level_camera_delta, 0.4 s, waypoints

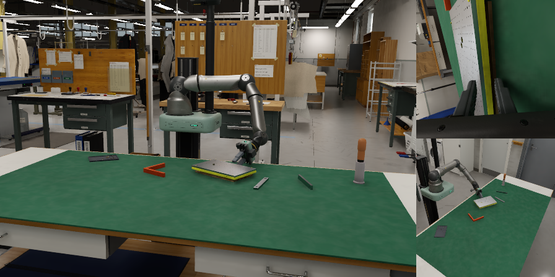R 139 500 1907, -60 42 -68, 28 91 32, 26. Base. Camera 532, 0 20 98, 100 -1 0

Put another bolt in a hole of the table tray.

R511483512512500489500
